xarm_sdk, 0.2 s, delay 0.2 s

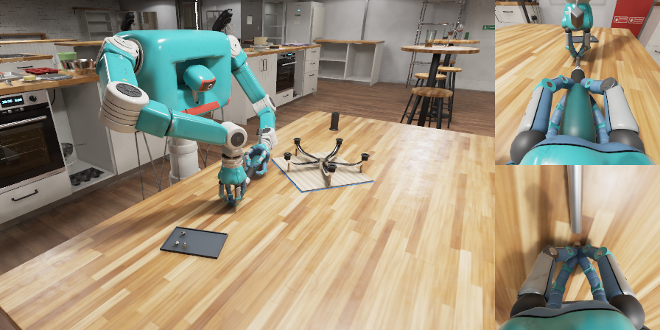R 425 -220 12, 0 0 -100, 86 -51 0, 5, tips 0 -9 122, 8 0 122, 0 9 121, -7 0 121. L 375 -34 43, 26 -95 -20, -64 -32 69, 25, tips 0 16 123, 16 0 122, 0 -22 122, -23 0 122. Base. Camera 930 -890 512, -51 76 -41, 83 56 0
right.set_servo_cartesian([424.8, -220.3, 12.3, 180.0, 0.1, 59.6])
right.set_gripper_position(33)
right.move_thumb(0.0, -9.4, 122.2)
right.move_index(7.7, 0.0, 121.6)
right.move_middle(0.0, 8.8, 121.1)
right.move_ring(-6.9, 0.0, 121.1)
left.set_servo_cartesian([374.6, -34.2, 43.4, 106.0, -43.8, 4.0])
left.set_gripper_position(167)
left.move_thumb(0.0, 16.0, 122.6)
left.move_index(15.5, 0.0, 121.9)
left.move_middle(0.0, -22.1, 122.4)
left.move_ring(-22.6, 0.0, 122.3)
base.move(0.0, 0.0, 0.0)

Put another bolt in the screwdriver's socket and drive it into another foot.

right.set_servo_cartesian([424.7, -220.3, 12.1, 180.0, 0.1, 59.6])
right.set_gripper_position(0)
right.move_thumb(0.0, -7.6, 121.3)
right.move_index(5.0, 0.0, 120.2)
right.move_middle(0.0, 7.1, 120.4)
right.move_ring(-4.9, 0.0, 120.1)
left.set_servo_cartesian([376.1, -33.7, 44.6, 106.2, -43.8, 3.9])
left.set_gripper_position(68)
left.move_thumb(-1.0, -2.0, 112.5)
left.move_index(-9.5, -3.0, 105.9)
left.move_middle(-5.0, 10.9, 101.4)
left.move_ring(10.4, -3.0, 101.3)
